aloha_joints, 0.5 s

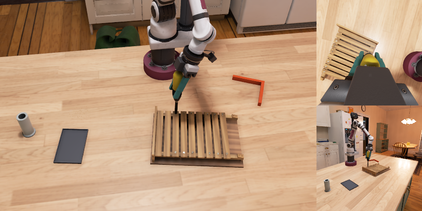R joints -15 13 125 -43 56 102, 309 -4 160, 5 -35 -94, -99 -16 0, 34. Camera 1131 -171 995, -67 9 -74, 13 99 0
[-0.264, 0.231, 2.178, -0.751, 0.979, 1.772, 0.43]

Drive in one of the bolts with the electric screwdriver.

[-0.262, 0.245, 2.186, -0.750, 0.952, 1.792, 0.30]
